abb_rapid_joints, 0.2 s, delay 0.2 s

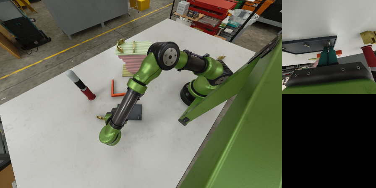R joints -54 61 34 79 -101 107 113, 256 398 781, 55 -44 -71, 62 78 0, 7. Camera 28 452 1291, 36 -36 -86, -71 -71 0
MoveAbsJ [-53.8,60.5,33.9,78.9,-101.1,107.0,112.8], vmax, fine, tool0;
g_MoveTo 6.7;

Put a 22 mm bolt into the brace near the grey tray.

MoveAbsJ [-53.9,60.2,33.8,79.0,-101.0,107.1,112.5], vmax, fine, tool0;
g_MoveTo 3.7;
